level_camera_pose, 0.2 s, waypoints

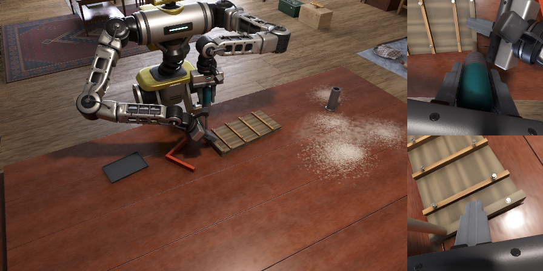R 34 835 962, 68 70 21, 30 0 -95, 0. L 8 679 999, 0 100 0, -97 0 -26, 34. Base. Camera 880, 0 65 76, 100 1 0
R508709491568570521530500405000 L502670500500600500403500474034 B500500500

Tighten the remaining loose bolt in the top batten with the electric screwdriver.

R508710491568571521530500405000 L502671500500600500403500474000
